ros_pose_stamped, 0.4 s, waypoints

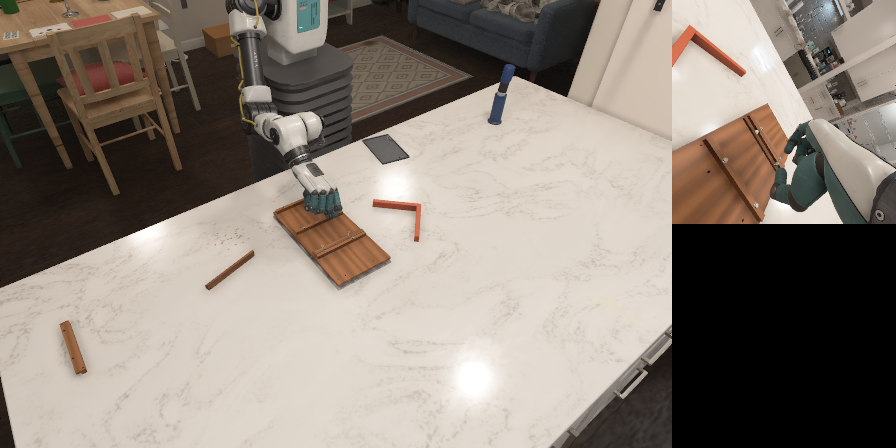R 637 -359 79, 26 -26 -93, 95 26 19, 12, tips 18 28 106, 18 67 108, 6 43 74, -10 40 66, -21 40 59. Base. Camera 1349 -841 832, -60 44 -67, 60 80 -1
pose: {position: {x: 0.6371, y: -0.3587, z: 0.0788}, orientation: {x: 0.609, y: 0.771, z: -0.024, w: 0.186}}
gripper: {position: 0.0124}
thumb: {thumb_x: 0.0176, thumb_y: 0.0277, thumb_z: 0.1063}
index: {index_x: 0.0177, index_y: 0.0667, index_z: 0.1080}
middle: {middle_x: 0.0063, middle_y: 0.0435, middle_z: 0.0738}
ring: {ring_x: -0.0097, ring_y: 0.0403, ring_z: 0.0657}
little: {little_x: -0.0214, little_y: 0.0395, little_z: 0.0589}
base: {forward: 0.0000, left: 0.0000, turn_left: 0.000}

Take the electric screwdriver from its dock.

pose: {position: {x: 0.6161, y: -0.3129, z: 0.1045}, orientation: {x: 0.462, y: 0.810, z: -0.042, w: 0.359}}
gripper: {position: 0.0122}
thumb: {thumb_x: 0.0175, thumb_y: 0.0275, thumb_z: 0.1063}
index: {index_x: 0.0177, index_y: 0.0668, index_z: 0.1080}
middle: {middle_x: 0.0063, middle_y: 0.0435, middle_z: 0.0740}
ring: {ring_x: -0.0097, ring_y: 0.0400, ring_z: 0.0653}
little: {little_x: -0.0214, little_y: 0.0397, little_z: 0.0585}
